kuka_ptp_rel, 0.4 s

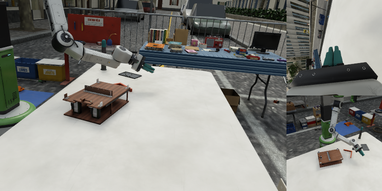R joints 60 37 -108 82 -31 -28 -36, 946 35 880, 89 16 -43, -31 -48 -82, 6. Torso joints 548. Base. Camera 1058 -1394 1266, -10 93 -36, 99 13 7

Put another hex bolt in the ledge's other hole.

PTP_REL {A1 1.67, A2 -4.04, A3 10.58, A4 0.21, A5 8.22, A6 -6.37, A7 8.54}
GRIP(0.0)
